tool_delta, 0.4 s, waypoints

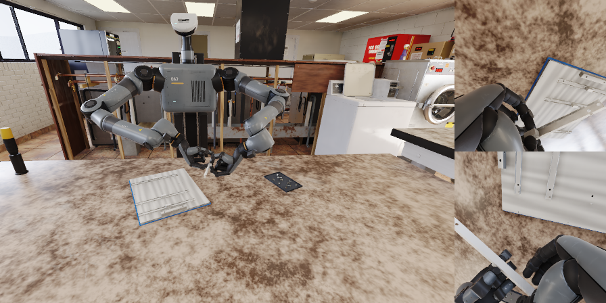R -63 357 784, 100 3 -3, -3 100 -6, 25, tips 16 26 124, 25 68 124, 6 68 125, -13 40 66. L -60 360 734, -100 -1 5, 0 -99 -17, 1, tips 17 -33 108, 25 -55 109, 6 -45 63, -14 -43 56. Base. Camera 1245, 1 38 92, 100 -2 0

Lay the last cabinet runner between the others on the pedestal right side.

R501500466500500500501t500500500i500500500m500500500r500500500 L500500500500500500499t501495498i500506497m500500501r500500500 B500500500
